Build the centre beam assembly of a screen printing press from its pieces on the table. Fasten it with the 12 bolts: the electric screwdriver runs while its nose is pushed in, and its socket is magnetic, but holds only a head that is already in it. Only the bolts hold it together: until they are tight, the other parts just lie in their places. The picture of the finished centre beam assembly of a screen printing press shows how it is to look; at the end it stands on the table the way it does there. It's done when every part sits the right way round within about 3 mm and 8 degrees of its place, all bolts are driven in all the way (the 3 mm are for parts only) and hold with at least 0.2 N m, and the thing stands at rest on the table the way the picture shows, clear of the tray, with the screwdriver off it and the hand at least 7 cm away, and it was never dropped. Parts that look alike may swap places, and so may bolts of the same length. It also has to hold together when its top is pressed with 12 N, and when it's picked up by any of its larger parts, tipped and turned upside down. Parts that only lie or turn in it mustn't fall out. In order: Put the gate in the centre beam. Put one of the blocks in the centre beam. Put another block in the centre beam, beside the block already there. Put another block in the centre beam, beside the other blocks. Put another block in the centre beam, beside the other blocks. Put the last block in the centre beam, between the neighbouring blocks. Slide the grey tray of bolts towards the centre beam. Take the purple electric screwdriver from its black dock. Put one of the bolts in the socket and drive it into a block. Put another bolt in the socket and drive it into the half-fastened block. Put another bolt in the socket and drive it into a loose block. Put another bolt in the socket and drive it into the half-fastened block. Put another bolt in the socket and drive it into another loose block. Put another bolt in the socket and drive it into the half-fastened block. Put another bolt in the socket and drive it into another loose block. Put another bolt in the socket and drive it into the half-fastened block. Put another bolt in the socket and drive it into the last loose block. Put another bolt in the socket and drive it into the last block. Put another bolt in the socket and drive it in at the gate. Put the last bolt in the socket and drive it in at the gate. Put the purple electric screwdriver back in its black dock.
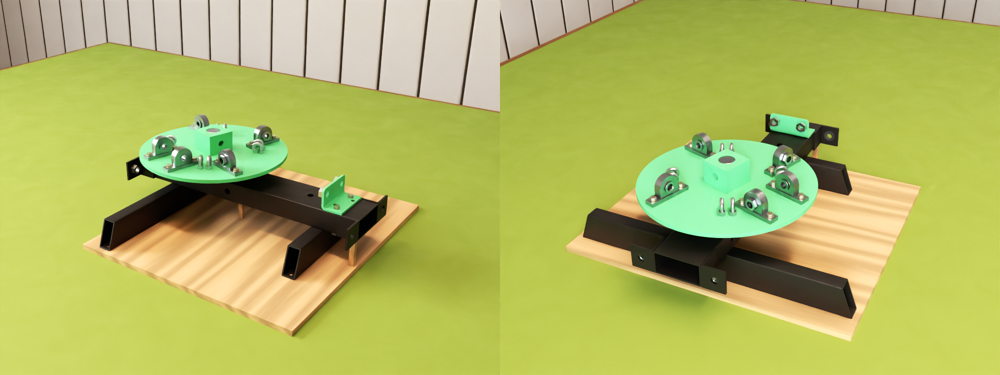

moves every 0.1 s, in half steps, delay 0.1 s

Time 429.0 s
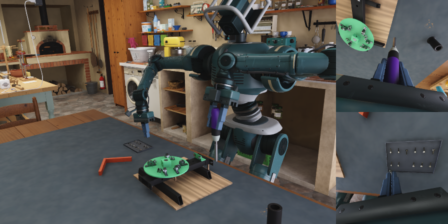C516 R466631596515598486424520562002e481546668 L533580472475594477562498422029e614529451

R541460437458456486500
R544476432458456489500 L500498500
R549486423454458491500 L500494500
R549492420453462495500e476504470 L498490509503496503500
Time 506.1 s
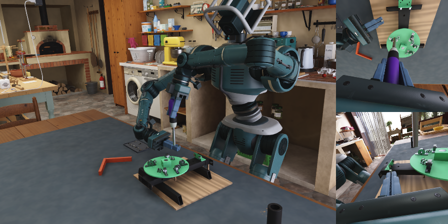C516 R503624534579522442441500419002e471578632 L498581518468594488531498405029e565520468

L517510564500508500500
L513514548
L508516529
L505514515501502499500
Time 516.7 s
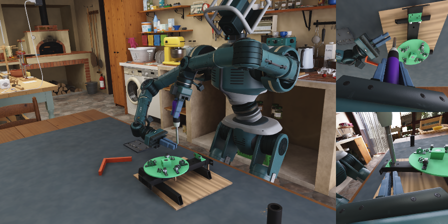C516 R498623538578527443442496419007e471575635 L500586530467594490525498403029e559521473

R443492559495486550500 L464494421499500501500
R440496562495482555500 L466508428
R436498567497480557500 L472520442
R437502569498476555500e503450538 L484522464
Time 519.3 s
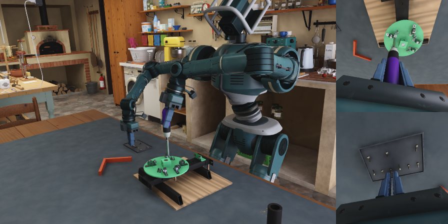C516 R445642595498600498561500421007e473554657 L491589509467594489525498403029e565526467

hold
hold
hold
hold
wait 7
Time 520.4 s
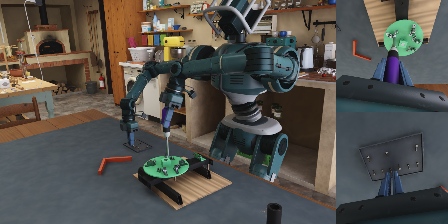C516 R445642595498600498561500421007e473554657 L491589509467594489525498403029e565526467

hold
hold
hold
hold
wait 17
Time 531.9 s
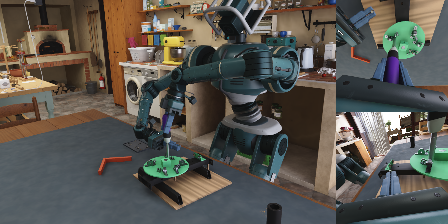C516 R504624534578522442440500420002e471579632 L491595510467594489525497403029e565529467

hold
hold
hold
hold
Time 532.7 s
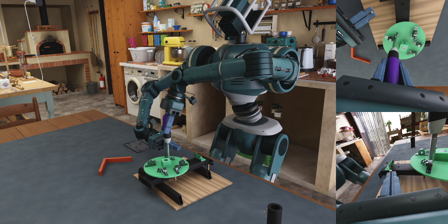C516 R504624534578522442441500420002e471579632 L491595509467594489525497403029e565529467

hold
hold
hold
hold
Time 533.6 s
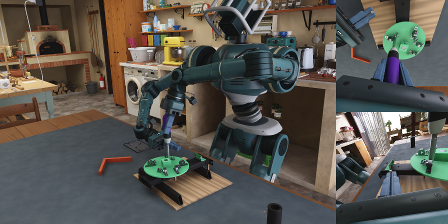C516 R504624534578522442441500420002e471578632 L491595509467594489525497403029e565529466

L501486499
L501476501
L501468501
L501474501
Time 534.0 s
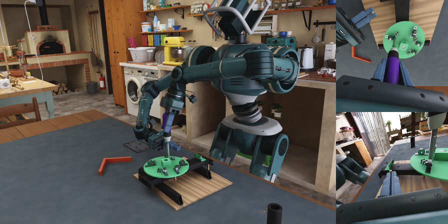C516 R503624533578522442441500420002e471579632 L491592509467594489525498403029e565528466

L499484499
hold
L500496500
hold
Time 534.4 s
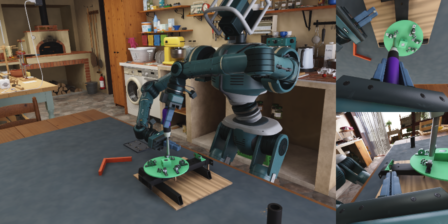C516 R503624533578522442441500420002e471578632 L491589509467594489525498403029e566526466

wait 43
L501494501
L503486503
L506478514500502500500
L512472525500504500500
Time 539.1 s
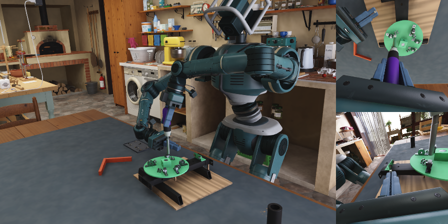C516 R503624533578522442441500420002e471579632 L491588510467594489525498403029e566525466

L522472544500506500500e496474510
L530474562500508500500
L533486574500510500500
L533500576500512500500
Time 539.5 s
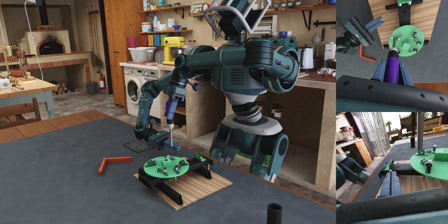C516 R503624533578522442441500420002e471578632 L495582518466594490521497402029e565521469

L528508567500510500500
L522512553500506500500
L514514532501504499500
L508514515
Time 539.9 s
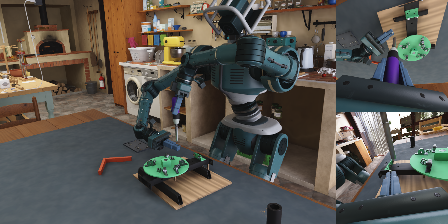C516 R504624534578522442441500420002e471578632 L501583532465593492514497401029e560520473

L503508506
hold
hold
hold
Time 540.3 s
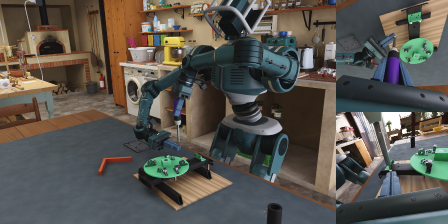C516 R503624534578522442441500420002e471578632 L502585534466594493513498401029e559521474

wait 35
L500500500
L500508500
L501514501
L501516501
L500514500
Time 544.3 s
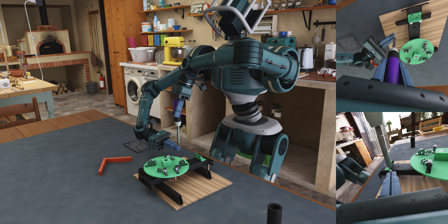C516 R503624533578522442441500420002e471578632 L502587534466594493513498401029e559522474

L500510500
L499504501
L499502501
hold
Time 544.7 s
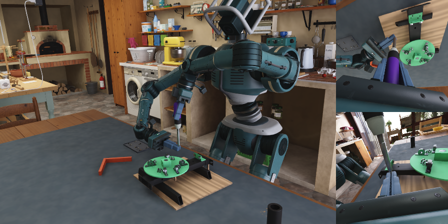C516 R503624533578522442441500420002e471578632 L502589534466594493513498401029e558523474

L500502500
hold
R500498500 L501502501
L501504501
hold
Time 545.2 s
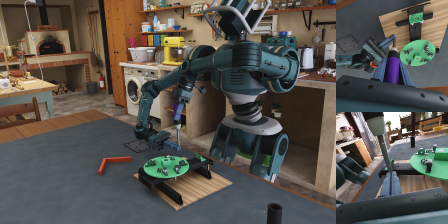C516 R503624534578522442441500420002e471578632 L502590534466594493513498401029e558523474

L501502499
hold
hold
hold
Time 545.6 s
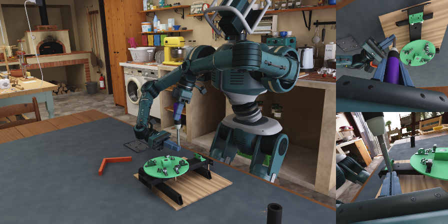C516 R503625534578523442440500420002e471578632 L502590534466594493513498401029e558523474

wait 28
L500502500500502500500
L500502500500504500500
L500502500500508500500
L501502501500512500500
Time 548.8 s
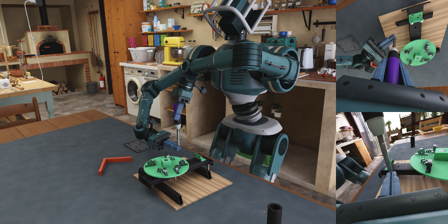C516 R503624533578523442440500420002e471578632 L502590534466594494511498401029e558523474

hold
L501502499500500500500
L501502499500492500500
L501502499500486500500
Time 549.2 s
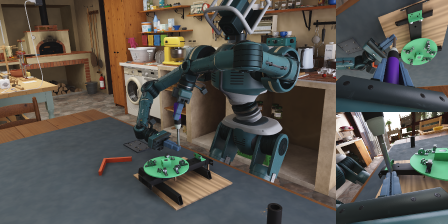C516 R503624534578522442441500420002e471578632 L502590534465594495508498400029e559523473

L501502499500484500500
L501502499501484499500
L500502500501488499500
hold
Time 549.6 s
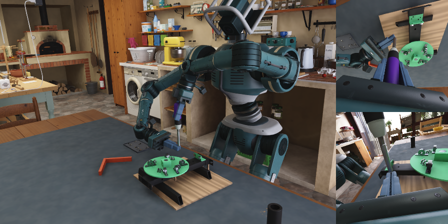C516 R504624533579522442441500419002e471578632 L502590534466594491519498402029e558523474

L501500501500500500500
hold
L500500500
hold
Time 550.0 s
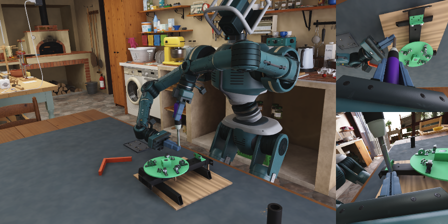C516 R504624533578522442441500420002e471578632 L502590534466594491520498402029e557523474

hold
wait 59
R500500500500500500515
hold
hold
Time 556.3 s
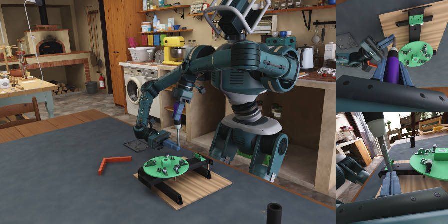C516 R503624534578522442441500420002e471578632 L502590534466594491520498402029e557523475

hold
hold
R497500503 L500494500
R492500506500500500492 L499488499
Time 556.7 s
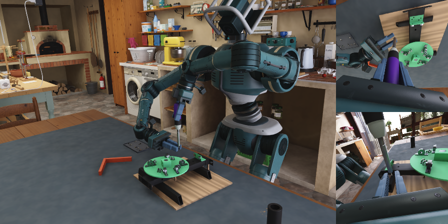C516 R503624533578522442441500420017e471578632 L502590534466594491520498402029e557523474

R484496515499498504500 L492480490
R474494525499498510500 L484476479
R463490537497496521500 L469474463
R457488550497492533500 L458478451
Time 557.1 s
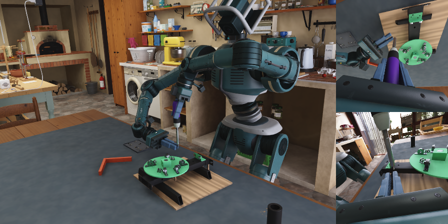C516 R500623536578524443441498419007e471576634 L500587532466594491520498402029e558522474

R452488562495488544500 L452492445
R451492569495484553500 L455506448e505510491
R448496572494482557500 L464516459499500501500
R447500573496478558500 L476518473
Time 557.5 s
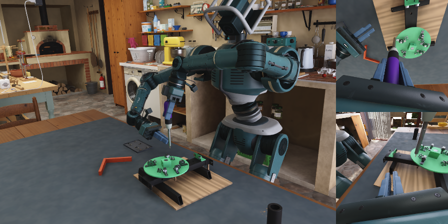C516 R491621548572545447451479415007e470566644 L491585521467594491520498402029e561523471

R447506576498474555500 L491516486
R445510577500472554500 L497510494
R445512577502470554500
R443508578504468552500
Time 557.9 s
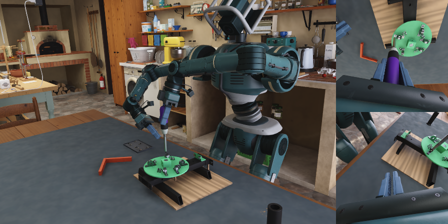C516 R480621564556571457479462410007e473557655 L488589517466594491520498402029e560525471

R441506576506464549500
R444508576509462549500
R445516575511460548500
R445524575513460545500
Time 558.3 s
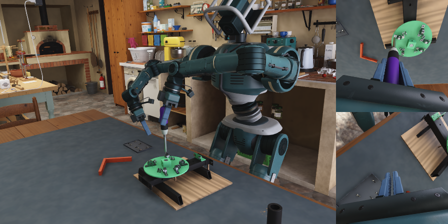C516 R469622580535589472516465408007e476552662 L488589518466594491520498402029e560526471

R447534570517460543500
R450544563517462540500
R460548553516466533500
R468550544514472526500
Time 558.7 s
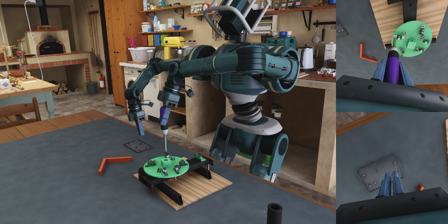C516 R458629594511599489551485415007e479550666 L488589518466594491520498402029e560526471

R479548529511482518500
R488542516506490508500e491504489
R495530506503496503500
R497518503
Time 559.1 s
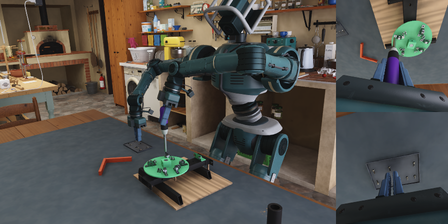C516 R454640601499600497564499423007e479551665 L488589518466594491520498402029e560526471

hold
hold
hold
hold
